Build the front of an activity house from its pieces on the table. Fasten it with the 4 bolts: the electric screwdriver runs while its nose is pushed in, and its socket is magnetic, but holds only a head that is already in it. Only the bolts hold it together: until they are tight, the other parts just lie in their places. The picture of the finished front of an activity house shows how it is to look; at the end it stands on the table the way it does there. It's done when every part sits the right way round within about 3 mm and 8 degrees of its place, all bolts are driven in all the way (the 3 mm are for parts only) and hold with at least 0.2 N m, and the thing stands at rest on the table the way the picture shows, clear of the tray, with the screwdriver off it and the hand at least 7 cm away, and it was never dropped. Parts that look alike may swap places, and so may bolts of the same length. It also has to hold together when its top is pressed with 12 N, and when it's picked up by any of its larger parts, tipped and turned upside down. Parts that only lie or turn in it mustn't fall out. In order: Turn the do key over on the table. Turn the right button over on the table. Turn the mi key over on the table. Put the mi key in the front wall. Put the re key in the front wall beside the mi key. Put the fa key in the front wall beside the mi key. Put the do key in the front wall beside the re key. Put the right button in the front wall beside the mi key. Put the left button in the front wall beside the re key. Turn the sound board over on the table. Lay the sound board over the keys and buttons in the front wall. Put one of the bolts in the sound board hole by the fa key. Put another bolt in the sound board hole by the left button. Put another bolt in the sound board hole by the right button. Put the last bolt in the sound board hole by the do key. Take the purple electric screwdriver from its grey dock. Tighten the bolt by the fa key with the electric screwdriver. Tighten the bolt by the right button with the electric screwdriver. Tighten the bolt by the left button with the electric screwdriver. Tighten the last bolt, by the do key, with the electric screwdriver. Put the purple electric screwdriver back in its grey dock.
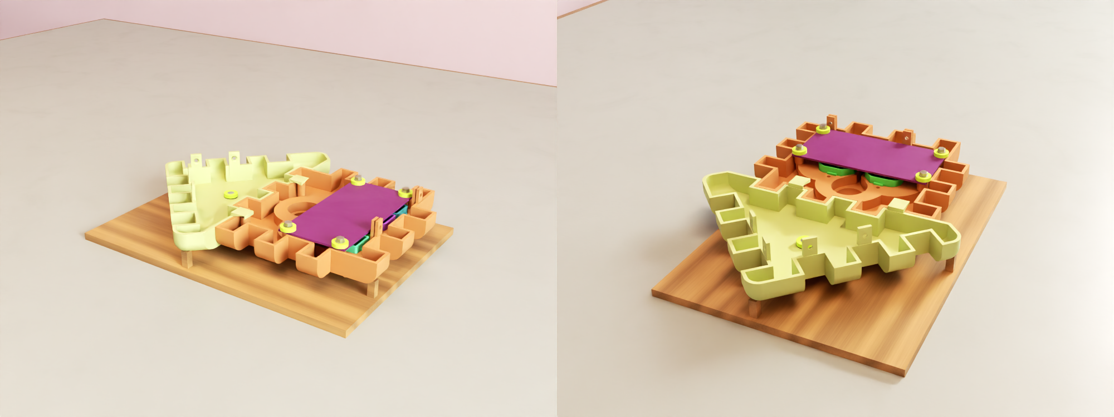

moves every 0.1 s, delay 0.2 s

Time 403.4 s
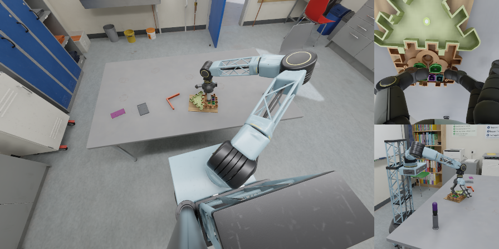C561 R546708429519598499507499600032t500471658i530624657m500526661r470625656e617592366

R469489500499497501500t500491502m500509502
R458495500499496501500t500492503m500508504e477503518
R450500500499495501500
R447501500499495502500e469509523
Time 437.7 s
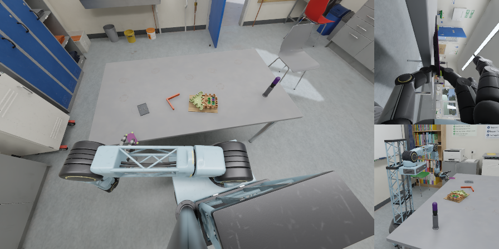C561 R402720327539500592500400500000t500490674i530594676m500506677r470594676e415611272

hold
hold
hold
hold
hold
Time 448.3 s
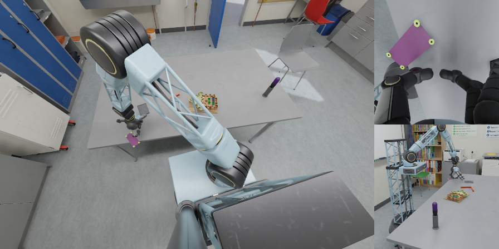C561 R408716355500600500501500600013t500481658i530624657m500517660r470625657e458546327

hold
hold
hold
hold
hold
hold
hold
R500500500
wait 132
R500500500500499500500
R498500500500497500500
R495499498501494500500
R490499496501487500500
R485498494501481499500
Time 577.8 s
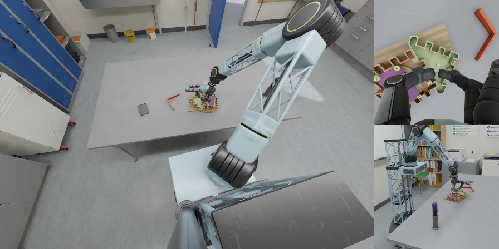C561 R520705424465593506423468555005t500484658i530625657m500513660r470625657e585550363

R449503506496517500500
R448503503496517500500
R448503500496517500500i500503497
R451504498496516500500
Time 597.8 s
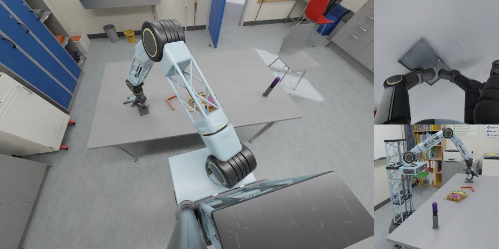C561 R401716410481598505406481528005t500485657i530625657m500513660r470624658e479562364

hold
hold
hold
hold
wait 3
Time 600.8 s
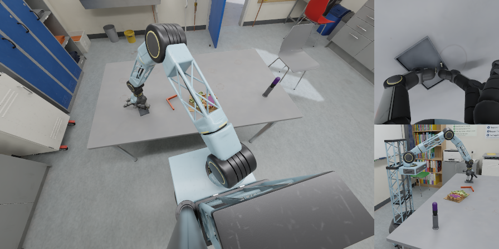C561 R401720410481598503403481517005t500485657i530625657m500513660r470624658e480566367

R500500500t500499501
hold
hold
hold
Rt500499501
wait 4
Rt500499502
hold
Rt500501501m500498500
Rt500504500m500495500
Rt500505500
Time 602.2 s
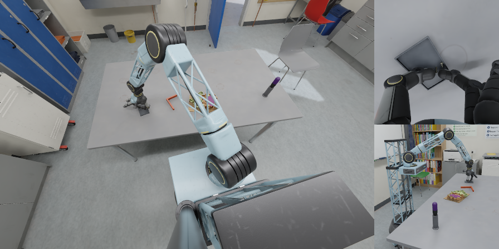C561 R401720410481598503403481517005t500485658i530625657m500513660r470624658e480566367

Rm500495500
Rt500499500m500499500
Rt500501498i500496504m500496497r500499501
Ri500493506r500496503
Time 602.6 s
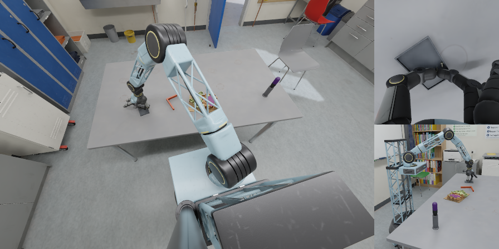C561 R401720410481598503403481517000t500488658i530625657m500511661r470624658e480566367

R500500500500502500500t500502499i500493506m500495498r500494505
R501499500500505500500i500494505r500494505
R502499501500510500500i500494505r500493505
R503499502500515500500m500496498
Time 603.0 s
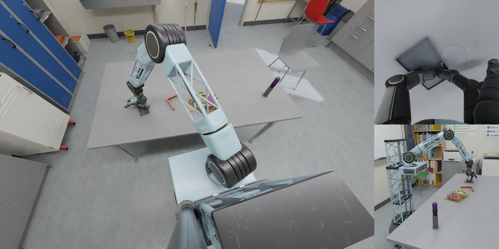C561 R401720410482598503404481520000t500487658i530618663m500510660r470619662e479565366

R503500502500518500500i500497502
R503500502500518500500i500500499r500495503
R503499503500518500500r500495503
R503499502500518500500
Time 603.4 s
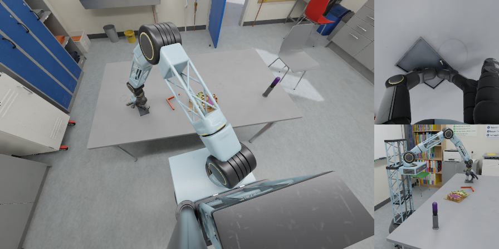C561 R403720411483598508412481543000t500487658i530612668m500510661r470612667e474563361

R502499501501514500500
R502500501501510500500t500502499i500505497m500497498
R502500500500506500500t500501500i500502499m500499500r500501500
Rt500499500i500501500m500501500
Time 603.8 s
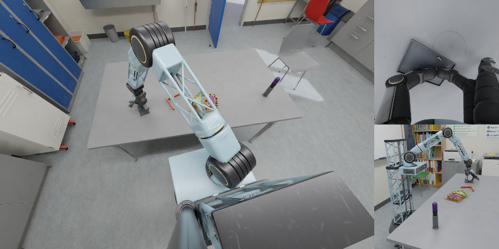C561 R404719412485598511424481562000t500487658i530610669m500509661r470608669e470561357

Ri500498501
R499500500t500498500m500502500
Rt500497500i500504497m500504500r500505496
Rt500498500i500511492r500510493
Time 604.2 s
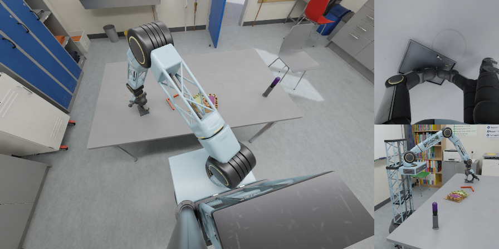C561 R404719412485598512425481563001t500486658i530608670m500510661r470610669e469561356

Ri500510493r500512491
Ri500512490r500510492
Ri500509492m500500499
R501499500i500505496r500504496
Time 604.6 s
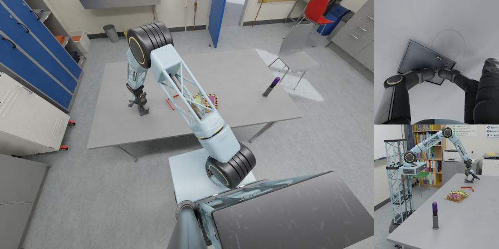C561 R404720412485598512425481563006t500484658i530617664m500514661r470621661e469561356

R502495501i500505496r500505496
R503490502i500505496
R504485504i500504496
R504482505i500503497r500501499
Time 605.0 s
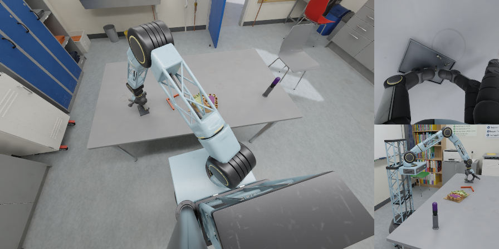C561 R404718412485598512425481563006t500484658i530622660m500513660r470623658e470560356

R503484505
R502489503
R501495502
hold
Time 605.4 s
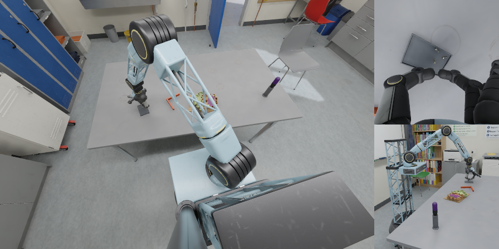C561 R406711414485598512425481563006t500484658i530624657m500513660r470625657e473556355

R500500500
hold
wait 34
R500500500499501500500
R500501500498503501500
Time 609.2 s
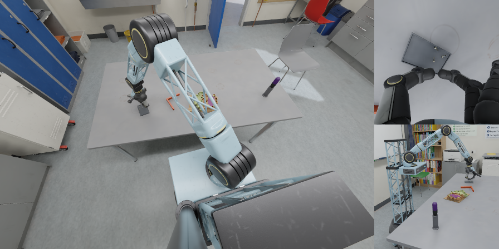C561 R406711414485598512425481563006t500484658i530625657m500513660r470625657e473556355

R500504499496508503500
R499506498493513505500
R499508499489517507500
R498509499487520508500
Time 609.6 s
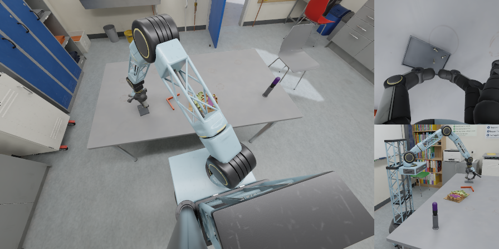C561 R405712413482598507433482572006t500484658i530625657m500513660r470625657e475558358

R499509499487519507500
R499507499488517506500
R500505499491512505500
R500503500494508503500
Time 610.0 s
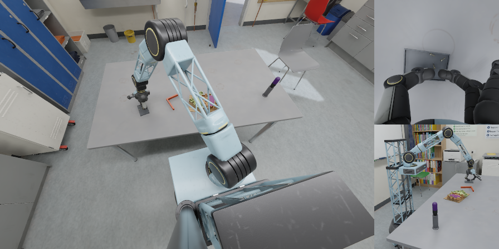C561 R404716413473596496458492590006t500484658i530625657m500513660r470625657e483563367

R500501500497504502500
hold
hold
hold
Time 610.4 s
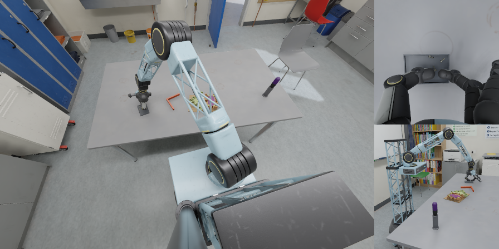C561 R404717412470595493465496594006t500484658i530625657m500513660r470625657e485564369

hold
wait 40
R500503499
R499506498
R498506499
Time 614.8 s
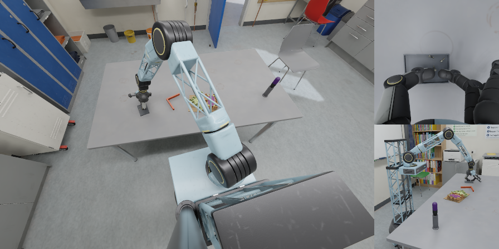C561 R404717412470595493465496593006t500484658i530625657m500513660r470625657e485565370

R499504500
hold
hold
R500500500
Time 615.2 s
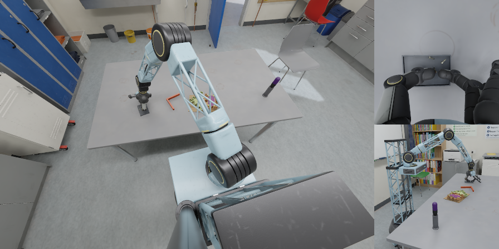C561 R404719412470595493465496593006t500484658i530625657m500513660r470625657e485566370

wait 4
R500501500
R500502500
R500502500
R500500500
hold
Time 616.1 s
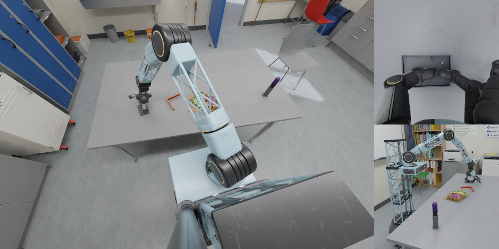C561 R404720412470595493465496593005t500485658i530625657m500513660r470625657e484567370

hold
hold
hold
Rt500500499
hold
hold
hold
Rt500500501
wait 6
R501499500
R501497500t500499500
hold
hold
hold
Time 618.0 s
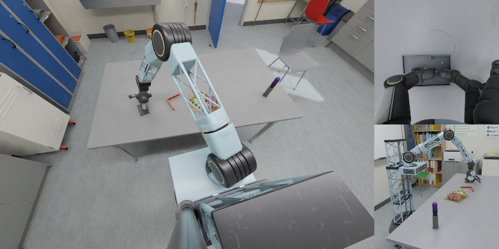C561 R404719412470595493465496593006t500484658i530625657m500513660r470625657e485566370

hold
Rt500501500
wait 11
R501501500
R501502500
R500502500
hold
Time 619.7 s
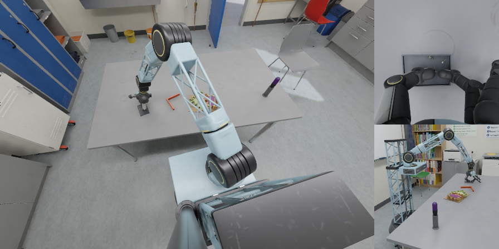C561 R404720412470595493465496593005t500485658i530625657m500513660r470625657e485566370

hold
Rt500499500
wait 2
Rt500501500
Rt500504500m500496500
Rt500505500m500495500
Rt500505500
Rt500504500m500496500
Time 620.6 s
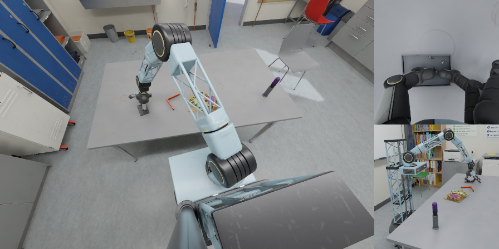C561 R404720412470595493465496593003t500486658i530625657m500512660r470625657e485567370

Rt500500499i500499501m500498499r500498501
Rt500501498i500493506m500496497r500495505
Rr500493506
Rt500503498i500492506m500496498r500492506
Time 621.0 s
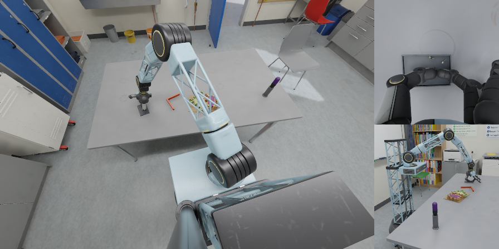C561 R404720412470595493465496593000t500488659i530624657m500510661r470623658e485567370

Ri500492506r500492506
Ri500492505r500493505
R500500500i500493505r500492506
R500498500
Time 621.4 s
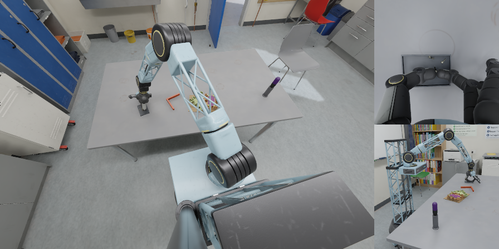C561 R404720412470595493465496593000t500487658i530615665m500510660r470617663e485566370

R500497500i500497502r500493505
R500496499
R500495500t500502499
R501495500r500497502
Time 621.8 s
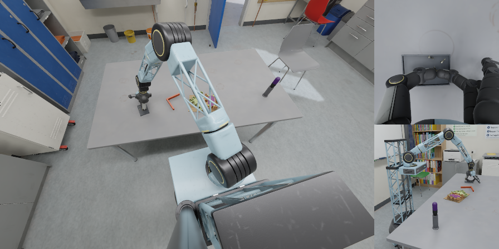C561 R404719412470595493465495593000t500488658i530609669m500509660r470612667e485565370

R501496500r500498501
hold
hold
hold
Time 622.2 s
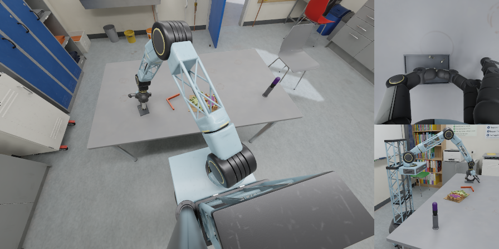C561 R404717412470595493465496593000t500488658i530608669m500509660r470608669e485564369

hold
hold
hold
hold
Rm500496498
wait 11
R501499500500501500500t500501500
R503496500499502499500i500502499m500497498r500501499
R510493501499504498500i500503498r500502498
R519492503498508497500i500503498r500503498
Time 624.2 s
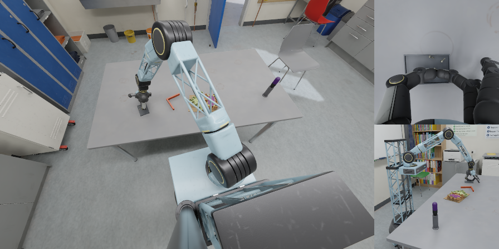C561 R405716412470595493466497594000t500488658i530608669m500509660r470608669e485564369

R532491505497513495500i500503498r500504498
R545490509496517492500i500503498r500504498
R551489510495519491500i500503498
R551490511495521491500m500498499
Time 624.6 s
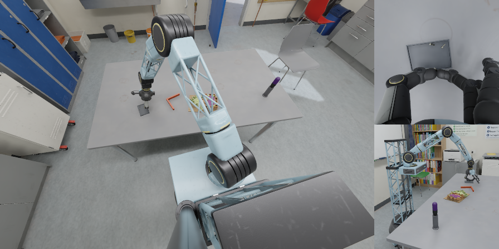C561 R418713414476597494484502599000t500488658i530612667m500509660r470613666e487557365

R552491511496521491500i500502499r500501499
R553491510497521491500
R555490510497521490500i500501499
R555492509498521490500r500501499
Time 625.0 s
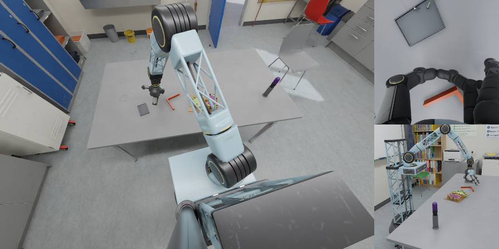C561 R441709419486599494516509598000t500488658i530615665m500509660r470614666e490550361

R554494508499521490500r500501499
R553495507499521490500
R551494508500521490500
R551494509501522490500
